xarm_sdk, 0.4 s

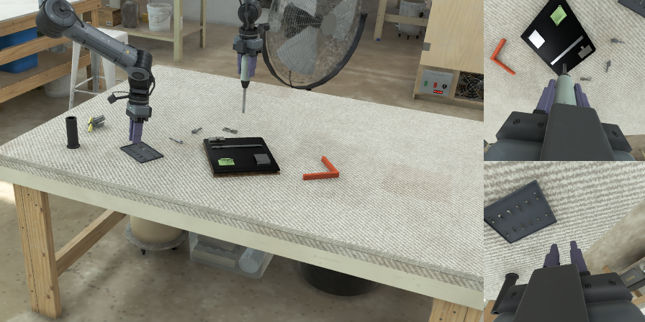R 336 -125 862, 8 -19 -98, 97 -22 12, 24. L 463 257 1071, 0 0 -100, -99 -17 0, 35. Base. Camera 1841 -1016 1663, -65 61 -45, 66 75 6
right.set_servo_cartesian([335.8, -125.1, 861.7, 172.9, 9.3, 75.9])
right.set_gripper_position(220)
left.set_servo_cartesian([462.7, 256.8, 1070.6, -179.8, -0.2, -80.5])
left.set_gripper_position(319)
base.move(0.0, 0.0, 0.0)

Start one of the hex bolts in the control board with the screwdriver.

right.set_servo_cartesian([307.3, -93.8, 819.9, 179.4, 16.6, 88.2])
left.set_servo_cartesian([462.4, 257.2, 1071.5, -179.9, -0.3, -80.5])
left.set_gripper_position(4)
